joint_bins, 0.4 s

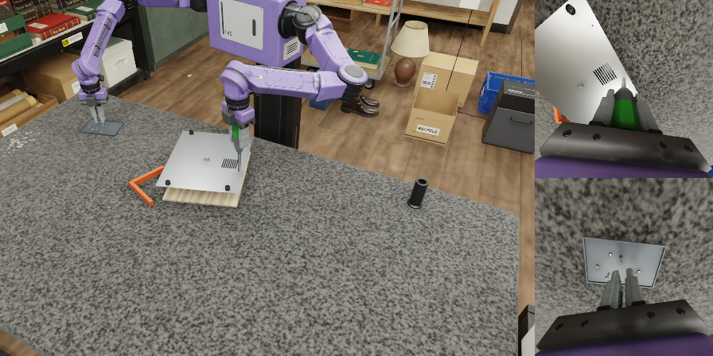R joints 96 55 52 81 -61 -66 -5, 539 -390 47, 3 2 -100, -69 72 -1, 12. L joints 58 60 123 111 -60 -124 78, 475 269 193, 0 0 -100, 18 98 0, 33. Torso joints 769. Base. Camera 1252 941 919, -62 -45 -65, -60 80 1

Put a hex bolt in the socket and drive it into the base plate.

123 127 126 125 126 135 129 32 134 128 126 129 135 123 133 63 128 128 128 128
